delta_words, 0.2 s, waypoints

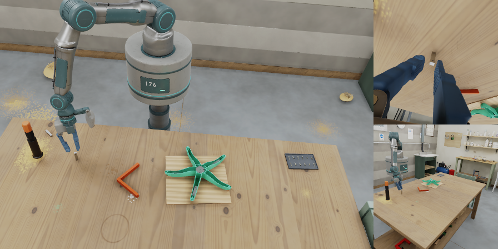R -450 1210 1050, 13 96 -26, 92 -2 39, 26. Base. Camera 1283, 4 70 71, 100 -6 0

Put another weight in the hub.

R down 8 away 1
